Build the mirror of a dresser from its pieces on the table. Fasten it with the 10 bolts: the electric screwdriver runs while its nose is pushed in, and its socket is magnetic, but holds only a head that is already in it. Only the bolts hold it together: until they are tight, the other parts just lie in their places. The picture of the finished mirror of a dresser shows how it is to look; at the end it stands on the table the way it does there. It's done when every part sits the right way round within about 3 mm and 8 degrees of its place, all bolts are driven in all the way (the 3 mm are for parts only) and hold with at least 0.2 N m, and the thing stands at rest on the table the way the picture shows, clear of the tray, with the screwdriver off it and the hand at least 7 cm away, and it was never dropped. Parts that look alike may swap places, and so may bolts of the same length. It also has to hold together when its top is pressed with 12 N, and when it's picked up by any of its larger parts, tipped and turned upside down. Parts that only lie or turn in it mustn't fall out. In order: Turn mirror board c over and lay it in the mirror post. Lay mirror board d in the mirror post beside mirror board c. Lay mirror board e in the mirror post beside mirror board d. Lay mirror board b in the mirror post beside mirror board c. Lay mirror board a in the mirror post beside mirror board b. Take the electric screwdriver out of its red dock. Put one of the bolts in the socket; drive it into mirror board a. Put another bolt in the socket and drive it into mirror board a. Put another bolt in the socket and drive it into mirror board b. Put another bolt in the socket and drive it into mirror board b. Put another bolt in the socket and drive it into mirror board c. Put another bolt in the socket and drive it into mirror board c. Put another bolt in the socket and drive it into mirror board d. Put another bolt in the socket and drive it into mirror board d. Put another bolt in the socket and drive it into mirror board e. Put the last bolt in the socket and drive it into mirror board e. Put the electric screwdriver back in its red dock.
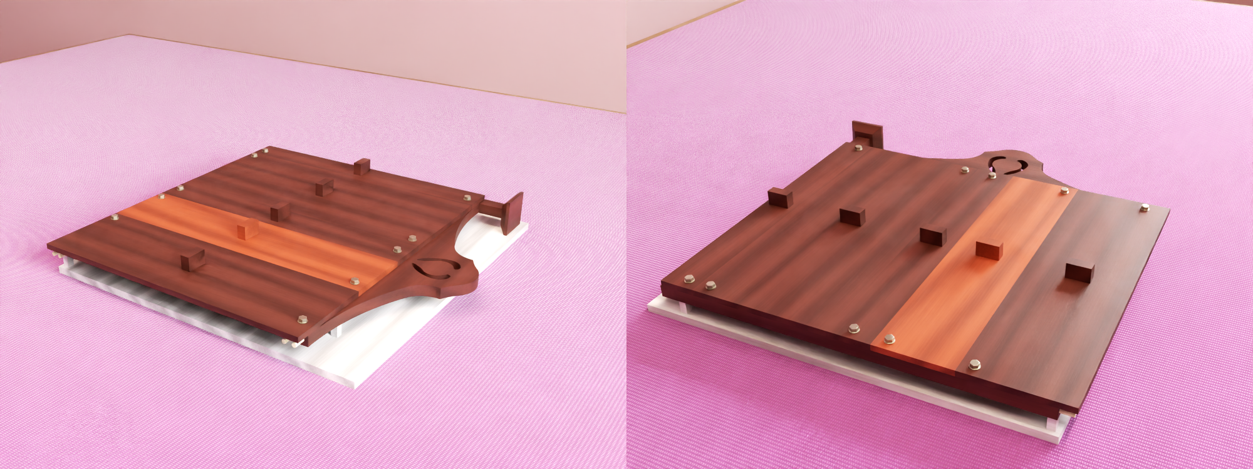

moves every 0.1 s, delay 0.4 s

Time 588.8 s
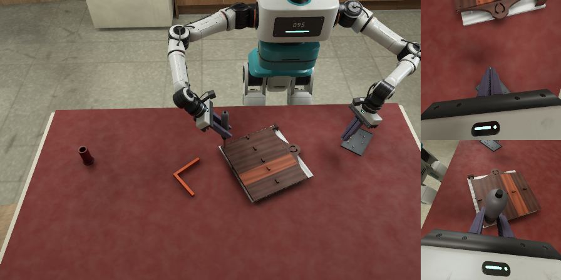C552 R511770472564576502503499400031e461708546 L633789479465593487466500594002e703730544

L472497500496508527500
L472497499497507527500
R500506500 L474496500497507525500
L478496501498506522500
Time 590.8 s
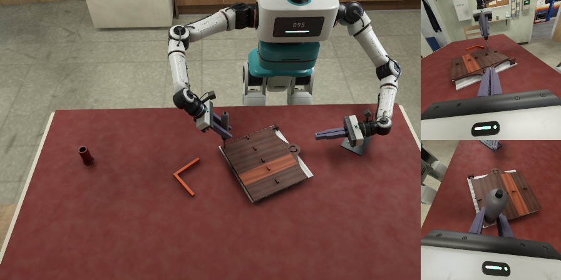C552 R511771472564577502503499400031e461709546 L603785479403524498498500600002e691757550

hold
hold
R500505500
hold
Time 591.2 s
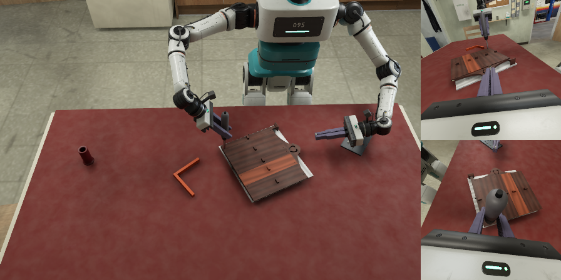C552 R511771472564577502504499400031e461709546 L603785479403524498498500600002e691757550

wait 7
R500503500
R500500500
R500499501500499500500
R500500501500497500500
R500501501500496499500
R500501501500496500500
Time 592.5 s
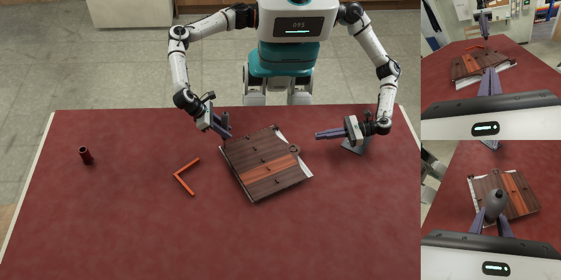C552 R511771472564577502504499400031e461709546 L603785479403524498498500600002e691757550

R500499501500497500500
R500498500500498500500
R500494500
R500490500
